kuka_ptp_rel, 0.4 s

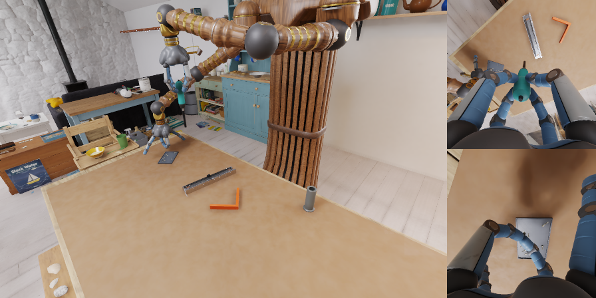R joints 82 64 -107 91 58 -77 -65, 566 -576 54, -1 -8 -100, 14 99 -8, 0, tips 0 -8 163, 140 0 162, 0 7 162, -140 0 163. L joints -1 91 -76 84 91 -102 6, 605 -215 506, -3 -4 -100, -19 98 -3, 29, tips 0 25 178, 23 0 179, -1 -23 178, -26 1 177. Torso joints 455. Base. Camera 1161 658 737, -59 -65 -49, -71 70 -7

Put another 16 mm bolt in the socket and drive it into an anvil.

R: PTP_REL {A1 0.15, A2 0.43, A3 0.38, A4 0.74, A5 0.33, A6 -0.63, A7 0.19}
R: GRIP(0.3)
L: PTP_REL {A1 0.03, A2 0.00, A3 0.01, A4 0.06, A5 0.00, A6 0.00, A7 0.03}
L: GRIP(13.5)
